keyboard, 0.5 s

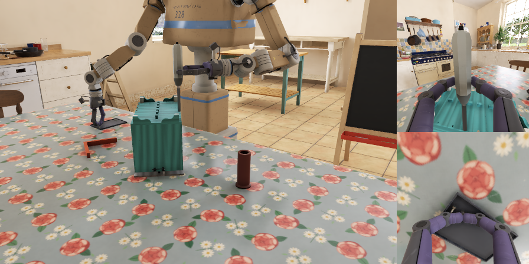R -486 494 1509, 0 100 0, 17 0 98, 0, tips 0 -8 129, 0 6 129. L -66 171 1098, -95 1 -30, -30 0 95, 23, tips 0 21 145, 0 -19 146. Base. Camera 494, 0 33 94, 100 1 0

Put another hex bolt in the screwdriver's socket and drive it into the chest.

R> d1 r14 L> x15
